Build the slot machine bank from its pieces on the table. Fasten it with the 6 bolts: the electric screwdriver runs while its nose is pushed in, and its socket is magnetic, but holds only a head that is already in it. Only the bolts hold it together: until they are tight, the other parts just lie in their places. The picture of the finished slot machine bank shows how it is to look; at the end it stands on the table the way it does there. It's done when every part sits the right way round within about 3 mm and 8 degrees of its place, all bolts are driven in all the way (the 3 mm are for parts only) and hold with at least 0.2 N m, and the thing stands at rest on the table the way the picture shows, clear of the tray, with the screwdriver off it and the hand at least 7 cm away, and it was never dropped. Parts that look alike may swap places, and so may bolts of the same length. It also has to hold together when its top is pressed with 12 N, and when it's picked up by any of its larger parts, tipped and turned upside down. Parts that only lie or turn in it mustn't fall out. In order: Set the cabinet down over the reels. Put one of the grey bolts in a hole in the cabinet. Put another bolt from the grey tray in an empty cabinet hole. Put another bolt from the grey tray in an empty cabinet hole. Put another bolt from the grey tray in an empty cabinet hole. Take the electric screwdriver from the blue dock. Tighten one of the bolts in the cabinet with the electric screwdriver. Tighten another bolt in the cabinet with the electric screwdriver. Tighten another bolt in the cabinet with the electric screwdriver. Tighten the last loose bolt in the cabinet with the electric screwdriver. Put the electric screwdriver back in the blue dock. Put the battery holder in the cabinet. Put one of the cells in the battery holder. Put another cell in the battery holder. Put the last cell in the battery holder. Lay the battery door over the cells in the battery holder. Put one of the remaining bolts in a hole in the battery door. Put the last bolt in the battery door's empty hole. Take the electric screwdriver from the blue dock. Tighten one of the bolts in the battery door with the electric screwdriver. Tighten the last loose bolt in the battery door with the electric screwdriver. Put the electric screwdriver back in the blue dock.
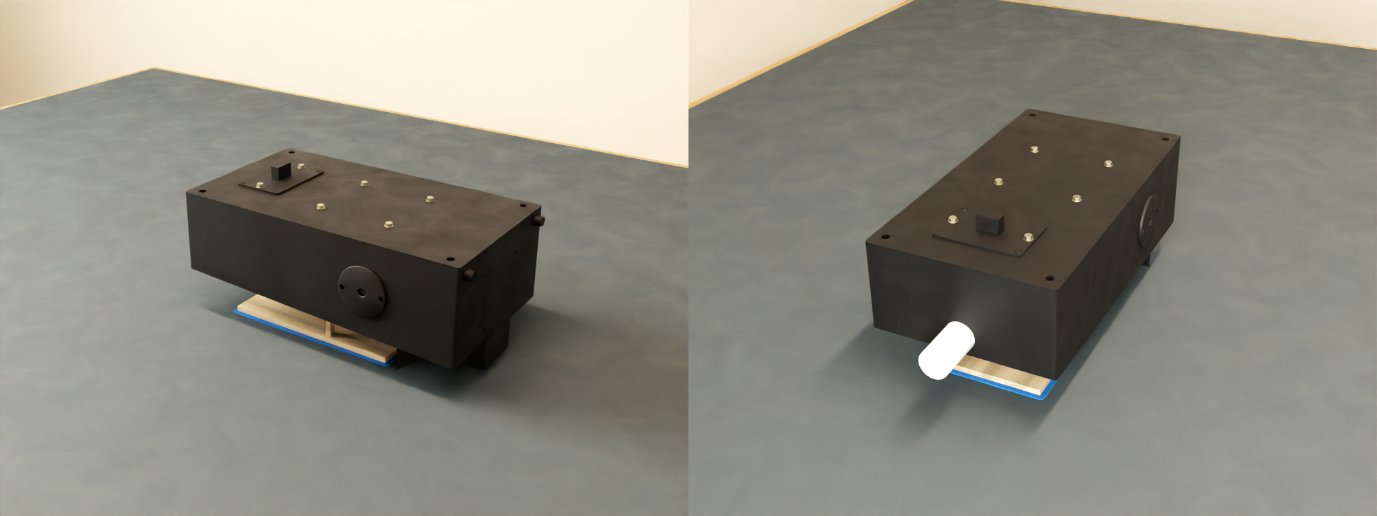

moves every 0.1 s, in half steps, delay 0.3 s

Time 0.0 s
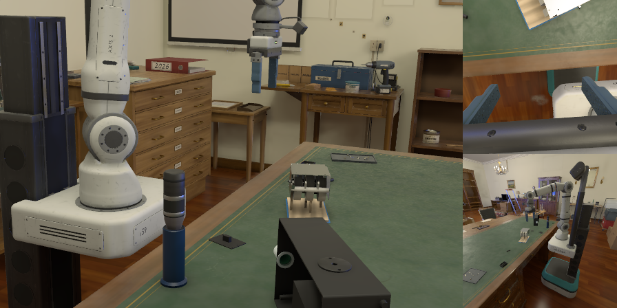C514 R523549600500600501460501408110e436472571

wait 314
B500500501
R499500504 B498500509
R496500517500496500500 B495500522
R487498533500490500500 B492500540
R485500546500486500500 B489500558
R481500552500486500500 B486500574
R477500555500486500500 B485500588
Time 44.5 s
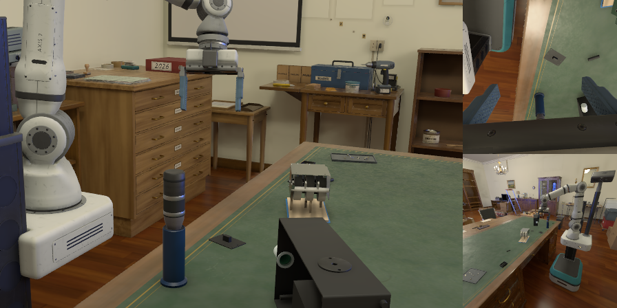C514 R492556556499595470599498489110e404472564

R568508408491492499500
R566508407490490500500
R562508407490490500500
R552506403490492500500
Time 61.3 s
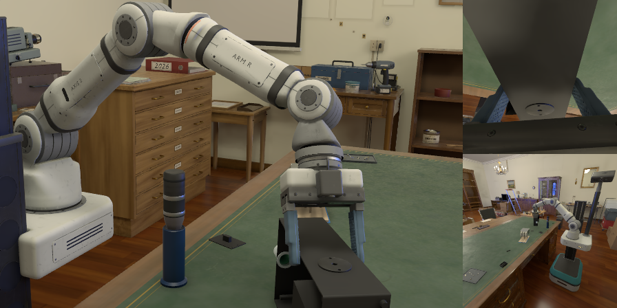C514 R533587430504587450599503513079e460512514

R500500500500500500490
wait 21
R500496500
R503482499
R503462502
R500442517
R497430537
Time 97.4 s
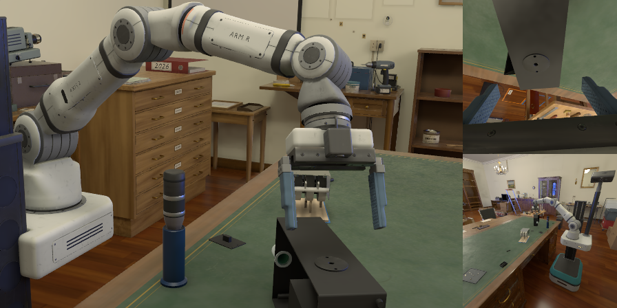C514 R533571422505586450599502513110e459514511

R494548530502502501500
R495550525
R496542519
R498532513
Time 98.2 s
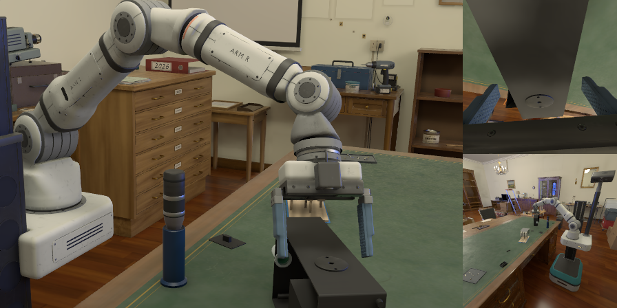C514 R532585429504587450599503512110e459511514

R498502499
R498500499500500500460
R500500500500500500460
R500500500500500500460
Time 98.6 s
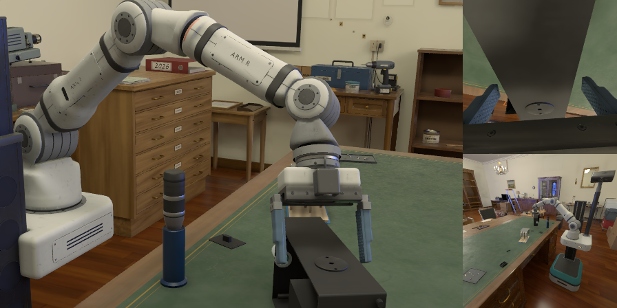C514 R532587430504587450599503512110e459511515

R500500500500500500460
R500500500500500500460
R499500502500500500460
R499500502500500500490
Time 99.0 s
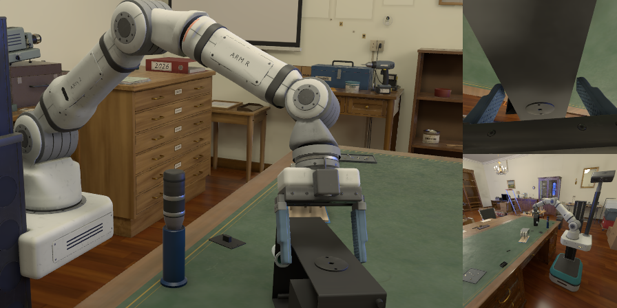C514 R532587430504587450599503512087e459511514

R502500501500500500490
R502500501499500502490
hold
R499500502
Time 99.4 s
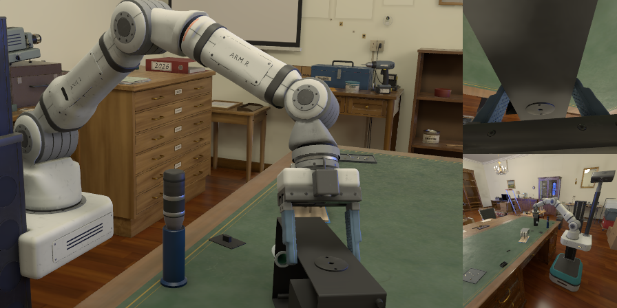C514 R531587430504587450599503512079e459511514

hold
hold
hold
hold
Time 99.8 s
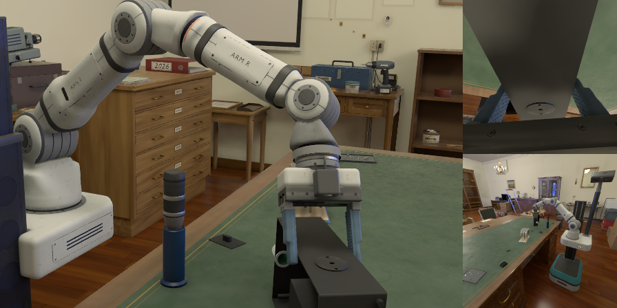C514 R532587430504587450599503512079e459511514

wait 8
R499498502
R499486502
R496472502
R497464501
R498468499
R501480498
hold
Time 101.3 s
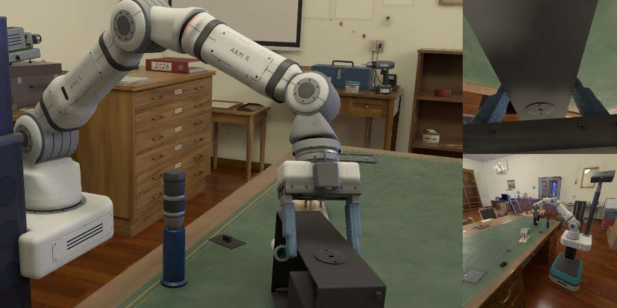C514 R531584430503587450599503512079e458510515

hold
hold
hold
hold
hold
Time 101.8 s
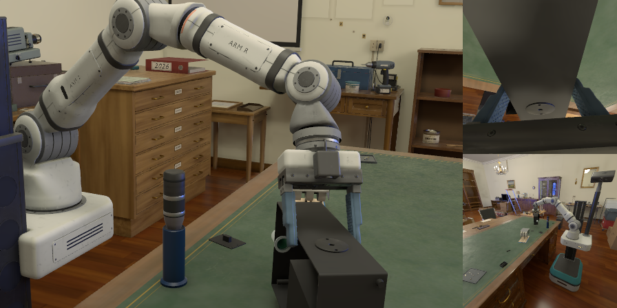C514 R531581430503587450599503512079e458509515

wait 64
R499496502
R499482504
R501464513
R501450534
R499448558
R496458577500502500500
R493472588
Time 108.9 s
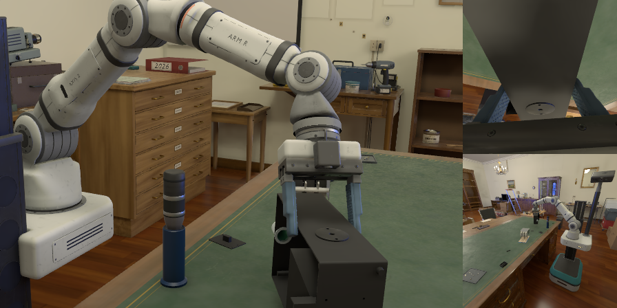C514 R531575433503587450599503512079e457506518

R495482591500504500500
R498488591501504498500
R497494593501504498500
R496498594502506494500
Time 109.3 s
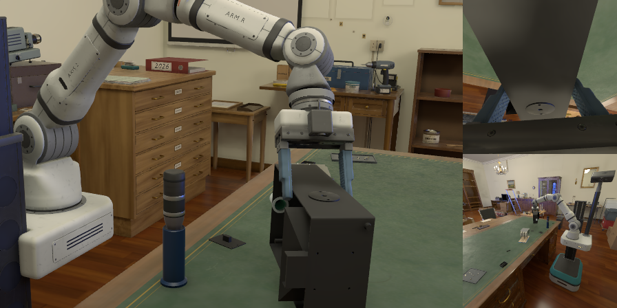C514 R531569448503586450599503511079e453499526

R498498588503506485500
R502498574504504473500
R505500559505502465500
R505500552504502462500
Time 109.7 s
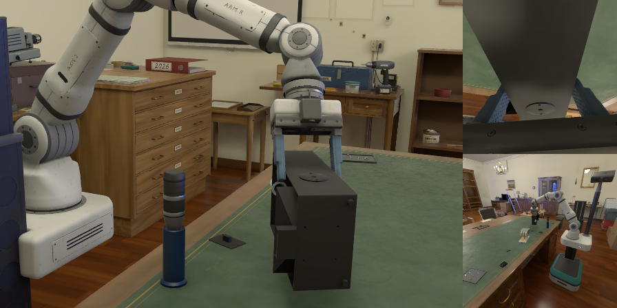C514 R531568470505587450600498507079e448490539

R506500548503502463500
R504498547503502463500
R504500544503502463500
R505500542503502463500
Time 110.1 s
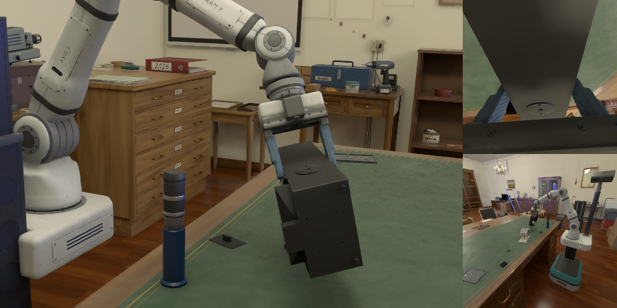C514 R532568481525584451596474505079e440484544

R506500538503502468500
R503498534501502474500
R502498526500502478500
R502500521504502481500
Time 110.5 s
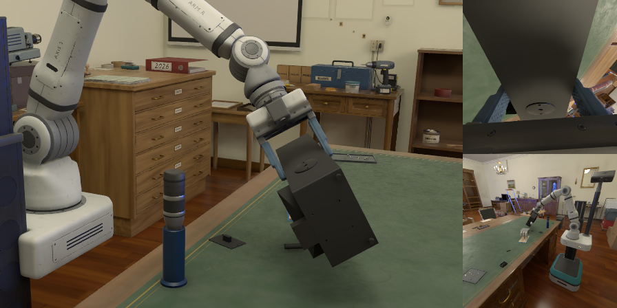C514 R534568490546574452586449503079e432480549

R502500518502502482500
R500498517501502484500
R499496519500500486500
R499494516500500486500
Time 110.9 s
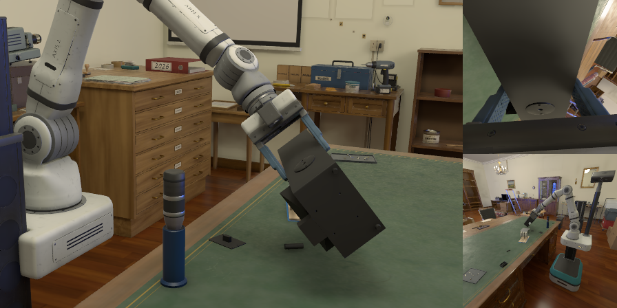C514 R535569495556567451577436501079e429478551

R500496517500502486500
R502496518501502484500
R502498521502500482500
R500496522502502480500
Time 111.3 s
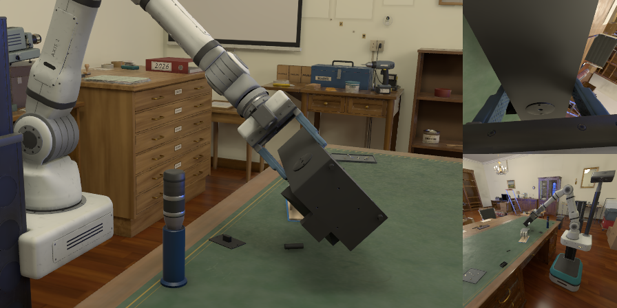C514 R535568499563561451570429501079e427478553

R501494527501502474500
R502492533500502471500
R500494539501502467500
R499494543502502462500
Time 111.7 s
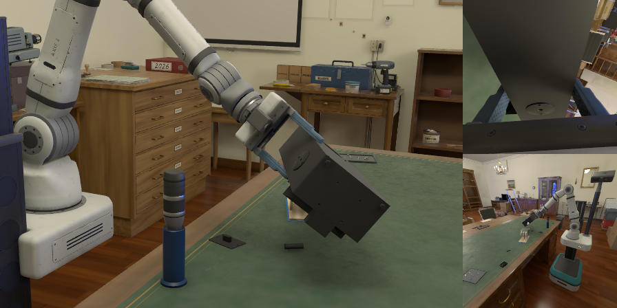C514 R535568503569552450560420500079e427477554

R500494546501502460500
R499494543502502462500
R499494543502502462500
R500496549500502461500
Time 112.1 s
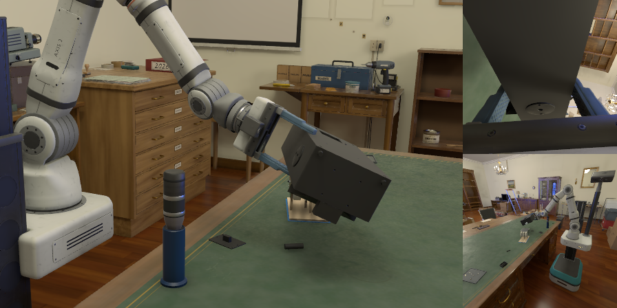C514 R535567511580533449538407499079e428478556

R500498563499504466500
R498500577498504472500
R497498585498504482500
R497502585500504493500
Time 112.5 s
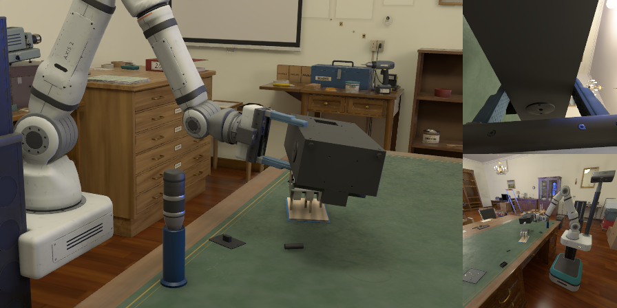C514 R535566522584510447511401499079e437480558

R496504587499504497500
R494508590
R493508595500502500500
R493506595
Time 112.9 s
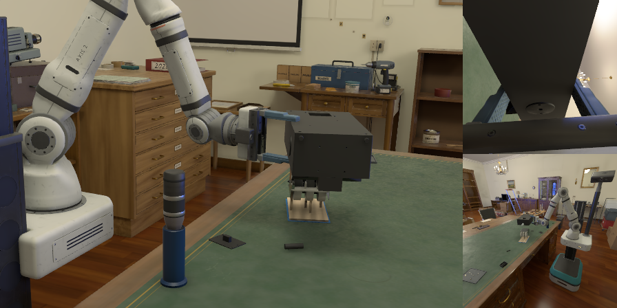C514 R535567540583501444500400499079e444484567

R496506590
R500508578499500497500
R499504558
R498502538
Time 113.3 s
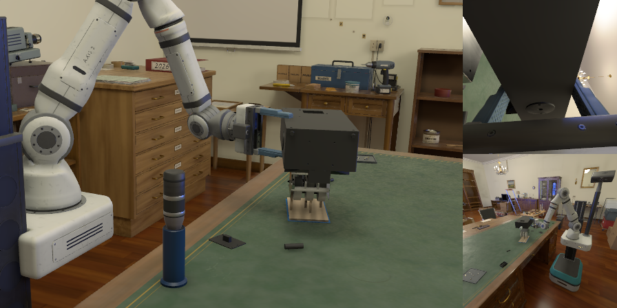C514 R534569562582501442501400499079e445486581

R500498517
hold
hold
hold
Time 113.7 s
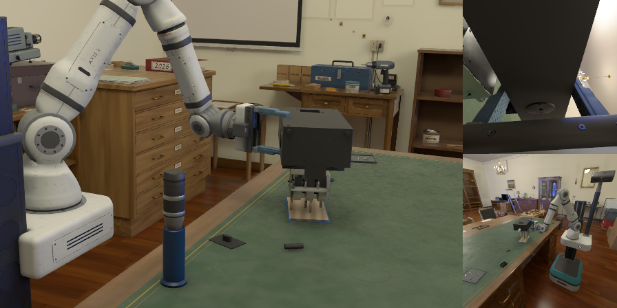C514 R534570571581501442500400500079e446488586

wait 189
R500506500
R503520499
R504536501
R504550498
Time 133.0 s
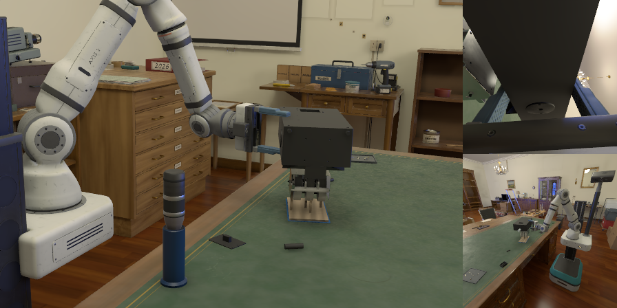C514 R534570571582501442500400500079e446488586

R501558498
R500560500
R501560503
R501558503
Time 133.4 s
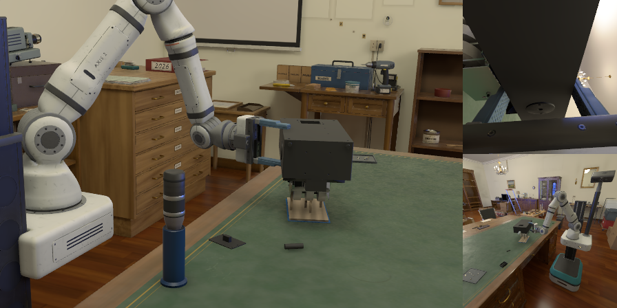C514 R535579571581500442500400500079e452492589

R501550503
R498540503
R498530503
R499524502
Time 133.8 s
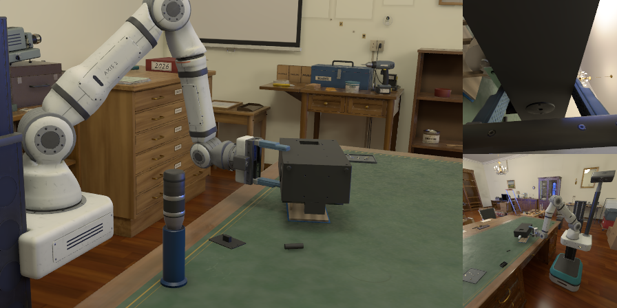C514 R535592571581500442500400500079e462502593

R500516500
hold
hold
hold
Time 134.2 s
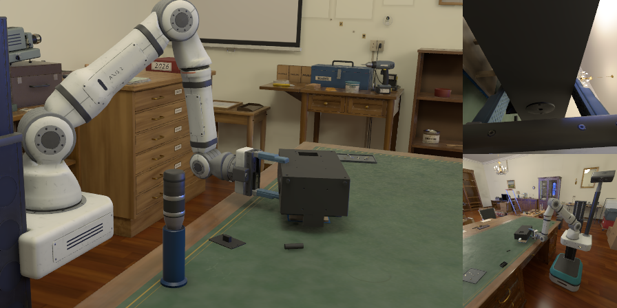C514 R535598572582500442500400500079e467508596

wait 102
R503498499499502497500
R503498499499504497500
R501500498
R498500499
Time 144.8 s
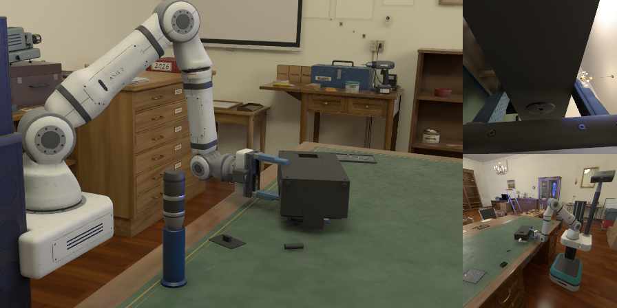C514 R535599572581500442500400500079e467509596

R498500499
hold
R500500500
R500500500
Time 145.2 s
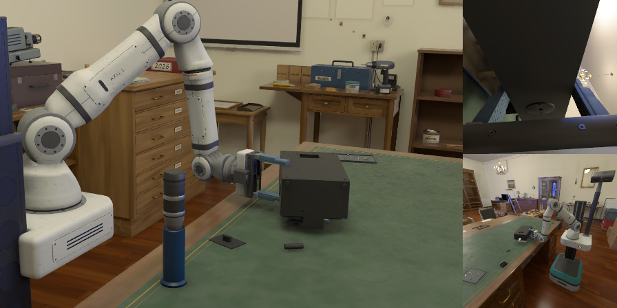C514 R536599571581500441500400500079e468509596

R500500500
R500500500
R500500500
hold
R498500499
